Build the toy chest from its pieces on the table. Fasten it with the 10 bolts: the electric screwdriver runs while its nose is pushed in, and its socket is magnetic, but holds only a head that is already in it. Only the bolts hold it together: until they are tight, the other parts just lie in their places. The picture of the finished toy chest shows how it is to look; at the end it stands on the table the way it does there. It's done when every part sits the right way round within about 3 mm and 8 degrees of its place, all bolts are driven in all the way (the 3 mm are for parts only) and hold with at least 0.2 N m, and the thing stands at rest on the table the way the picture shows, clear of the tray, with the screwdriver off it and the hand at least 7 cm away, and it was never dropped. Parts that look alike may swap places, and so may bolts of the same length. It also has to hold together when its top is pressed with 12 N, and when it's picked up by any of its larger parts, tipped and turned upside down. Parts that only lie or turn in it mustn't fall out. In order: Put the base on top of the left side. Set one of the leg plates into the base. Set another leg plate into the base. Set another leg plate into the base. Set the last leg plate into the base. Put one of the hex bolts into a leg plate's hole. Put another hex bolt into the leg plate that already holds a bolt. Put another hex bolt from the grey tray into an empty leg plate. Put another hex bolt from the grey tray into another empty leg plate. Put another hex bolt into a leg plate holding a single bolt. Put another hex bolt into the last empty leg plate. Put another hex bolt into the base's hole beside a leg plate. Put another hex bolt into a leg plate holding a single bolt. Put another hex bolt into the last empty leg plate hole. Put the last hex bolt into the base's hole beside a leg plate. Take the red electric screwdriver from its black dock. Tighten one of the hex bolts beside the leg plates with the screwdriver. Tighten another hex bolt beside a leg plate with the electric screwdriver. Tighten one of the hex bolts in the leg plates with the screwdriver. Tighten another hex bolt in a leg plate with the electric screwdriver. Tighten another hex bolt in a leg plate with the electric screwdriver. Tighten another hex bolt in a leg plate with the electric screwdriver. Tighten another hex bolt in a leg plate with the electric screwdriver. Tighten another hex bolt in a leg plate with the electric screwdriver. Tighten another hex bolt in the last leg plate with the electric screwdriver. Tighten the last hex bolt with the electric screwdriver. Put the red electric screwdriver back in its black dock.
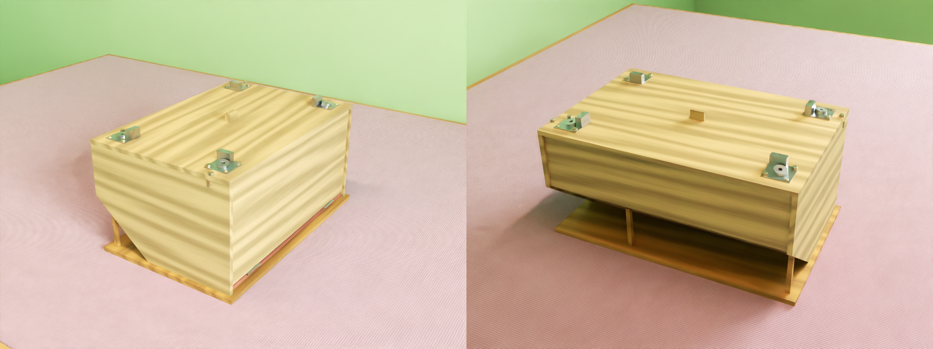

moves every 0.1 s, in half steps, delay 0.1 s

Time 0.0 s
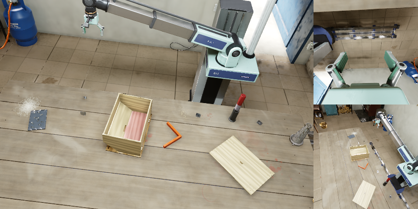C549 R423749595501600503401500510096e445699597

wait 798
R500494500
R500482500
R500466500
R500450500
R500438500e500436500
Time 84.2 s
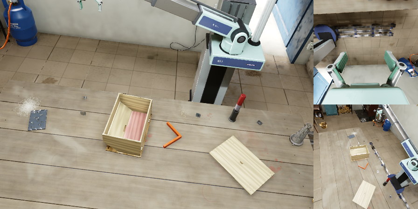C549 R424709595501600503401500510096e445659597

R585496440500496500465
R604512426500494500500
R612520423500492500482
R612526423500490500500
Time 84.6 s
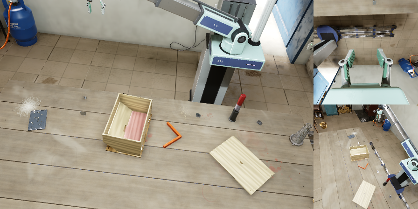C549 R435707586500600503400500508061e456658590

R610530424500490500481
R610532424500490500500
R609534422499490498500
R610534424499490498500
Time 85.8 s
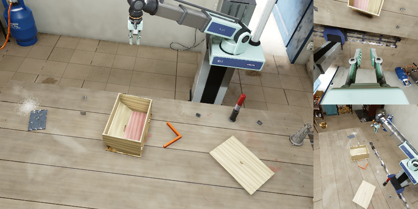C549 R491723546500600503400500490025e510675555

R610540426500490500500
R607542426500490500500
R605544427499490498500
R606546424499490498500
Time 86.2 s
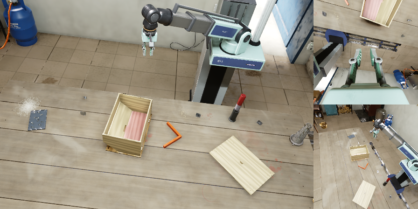C549 R509730533499600503401500485025e528682545

R607546423499488498500
R612546423499488498500
R612546423499490498500
R611548425500490500500
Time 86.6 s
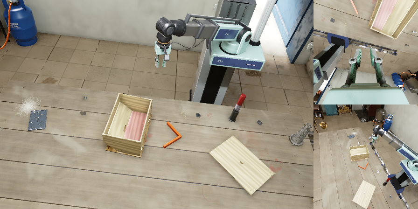C549 R527738520499600503402500478025e544689534

R609548425500490500500
R609548425500490500500
R609546425499490498500
R609546425497490500500
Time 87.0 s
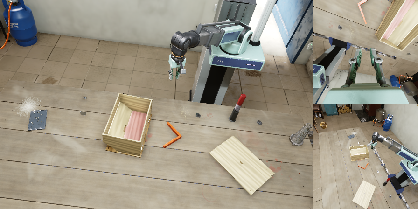C549 R548747505499600504404500472025e564698521

R610548426497488500500
R609550429499488498500
R610550431499490498500
R609552432499490498500
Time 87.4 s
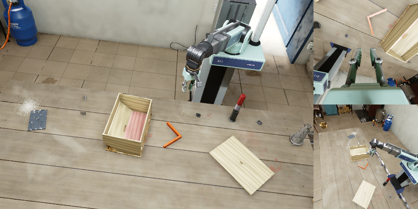C549 R564754494499600503406500466025e576703514

R609552429500490500500
R608554430500490500500
R606556432500490500500
R603558431499490498500
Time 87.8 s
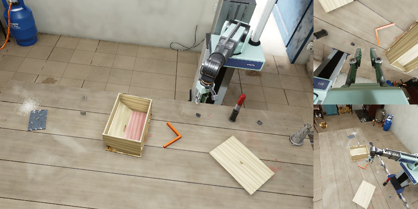C549 R582763482498600503408500461025e592711504

R602560432499490498500
R599560429499490498500
R601560428499488498500
R601562428499488498500
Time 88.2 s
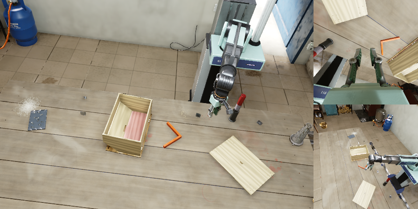C549 R599774471498600503410500456025e606719493

R601566428499488498500
R599570429500490500500
R596570429500490500500
R595570430500490500500
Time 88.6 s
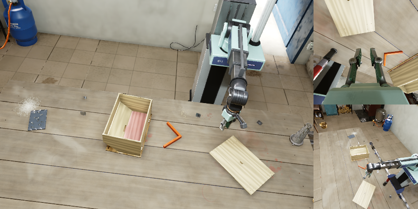C549 R616785458498600503414500450025e620728482

R594574433499490498500
R591578435499490498500
R589586439499490498500
R586594441499490498500
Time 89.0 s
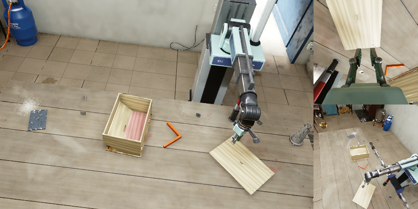C549 R632797447498600503417500445025e633739470

R579600449499492498500
R563600460500494500500
R543592471
R524574483
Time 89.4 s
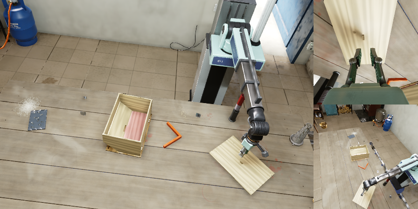C549 R645814437498600503420500440025e644753461

R510554490
R503536498
R500524500
R498514501
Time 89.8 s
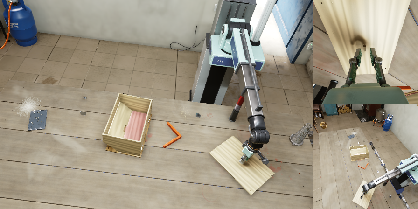C549 R648824435498600503420500440025e647762459

R498510501
hold
R500502500
hold
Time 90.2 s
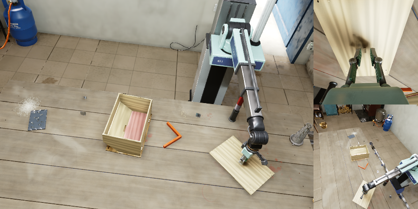C549 R648827435498600502420500440025e647764459

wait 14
R502508503499498498500
R503516505
R502524506
R501524504499500498500
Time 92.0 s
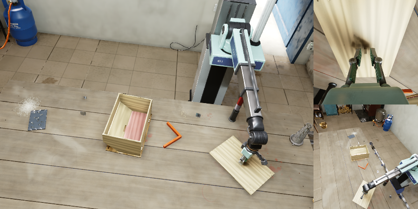C549 R648828436499600502420500439025e647765459

R500520503
R500512500
R500508500
hold
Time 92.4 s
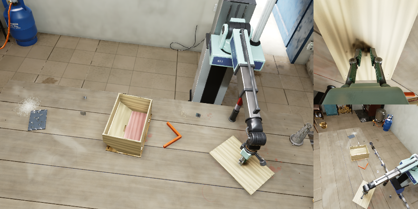C549 R648831436499600502420501439025e647768460

R500502500500500500475
hold
hold
hold
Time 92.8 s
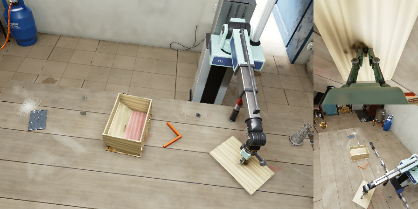C549 R648832436499600501420500439007e647769460

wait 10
R500498500
R500490500
R500472500
R500454500
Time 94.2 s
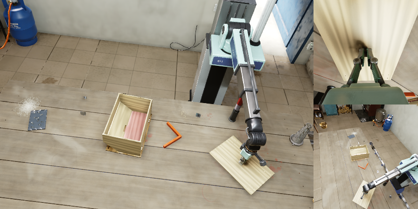C549 R648831436499600502420501439007e647768460

R500440500e501440502
R500438500e501436502
R500448500
R500470500e500464500
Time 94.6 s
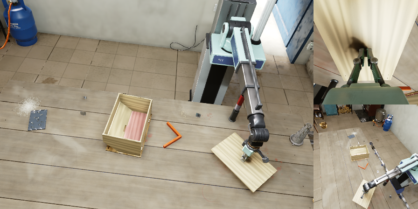C549 R648820436499600502420501439007e647758460

R500488500
hold
hold
hold
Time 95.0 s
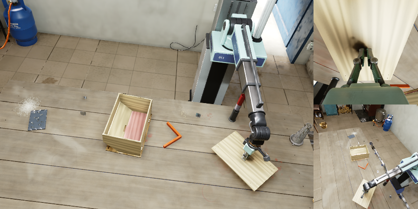C549 R648819436499600502420501439007e647757460

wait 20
R498490501
R491472501
R475450506500504500500
R446432514500508500500
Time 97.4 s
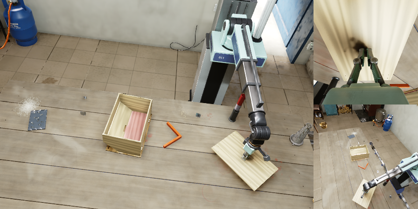C549 R648818436499600502420501439007e646756460

R419424521498514501500
R395428528500516500500
R383436529500520500500
R377448534500520500500
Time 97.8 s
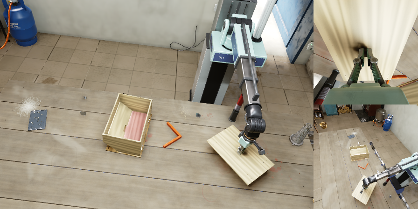C549 R637806439499600501417500445007e636745464

R372456535501520502500
R370462539501520502500
R370464539501520502500
R367466538498520501500
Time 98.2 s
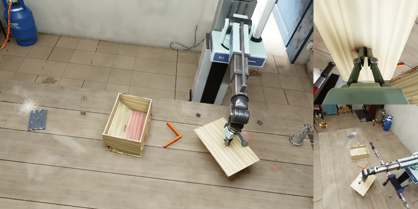C549 R616798445500600502411501455007e618739469

R367466538498520501500
R366470537500520500500
R368472535501520502500
R368472535501522502500
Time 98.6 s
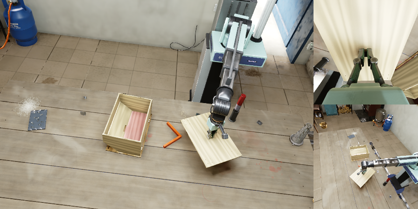C549 R593793451500600501406501466007e599734476

R372474537501522502500
R373478539500520500500
R372480537500520500500
R369480537500520500500
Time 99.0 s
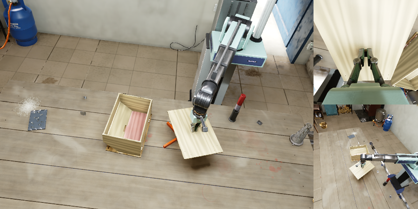C549 R571788458500600502402501478007e580730480

R365480535501520502500
R365482535501520502500
R366484537500520503500
R367488538498522501500
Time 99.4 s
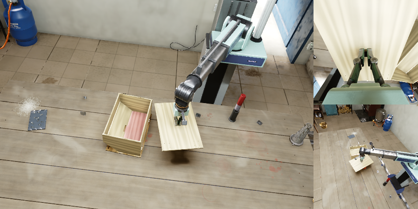C549 R549785464500600502401501489007e561728485

R367492538500522500500
R366494539500520500500
R363494539501520502500
R361494540501520502500
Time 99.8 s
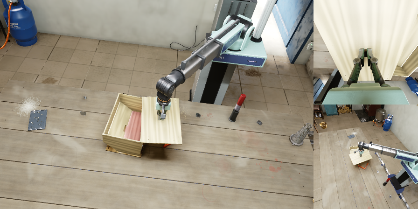C549 R524784471501600502400501503007e536726492

R363498539501520502500
R364506536500520500500
R371514536500518500500
R386524533500514500500
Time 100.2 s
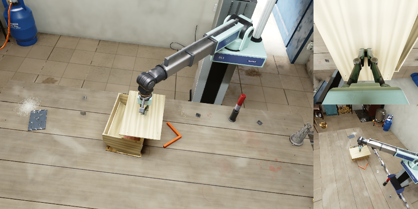C549 R503784477501600502401500514007e520726495

R410534525
R444538515500504503500
R471536508
R491528501
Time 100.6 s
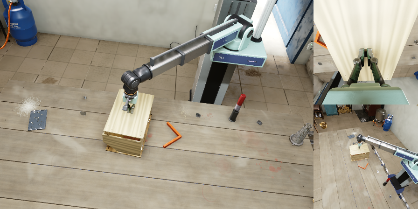C549 R487789482501600502402501520007e504731498

R500520500500500500500
R500514497
hold
hold
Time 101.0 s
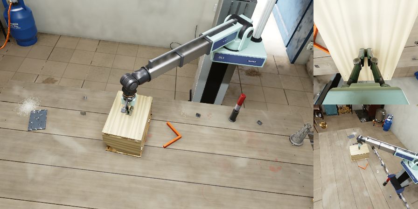C549 R486794482500600502402500520007e503735499

R500500500
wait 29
R500500500
R502506499
R502508499
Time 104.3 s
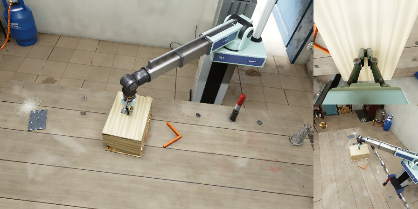C549 R486794482500600502402500520007e503736499

R502508499
R500506500
R501504502
R501504502
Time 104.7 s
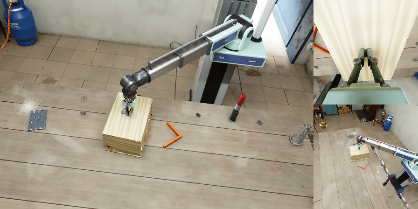C549 R486796482500600502402500520007e503737498

R500504500
R500504500
R500502500500500500500
hold
hold
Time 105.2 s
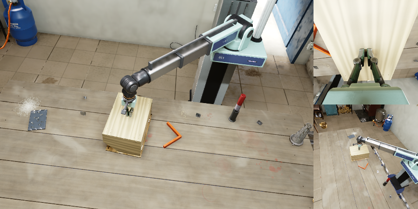C549 R486796482500600501402500520007e503737499

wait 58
R500504500500500500515
hold
hold
hold
R500498500
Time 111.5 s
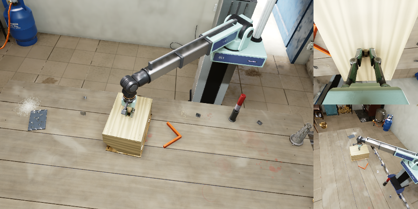C549 R486796482501600501402500520022e503737499

R500478500
R499456498
R500436500
R500434500
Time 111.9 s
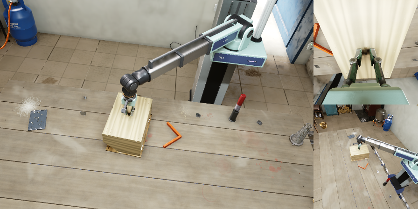C549 R486791482500600501402500520022e503732499

R500452500
hold
hold
hold
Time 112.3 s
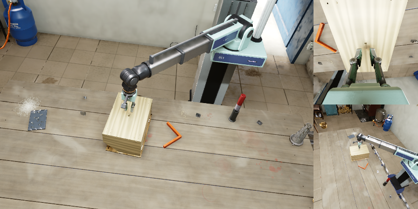C549 R486785482500600501402500520022e503727499

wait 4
B500497500
B500490500
B500481500
B500471500
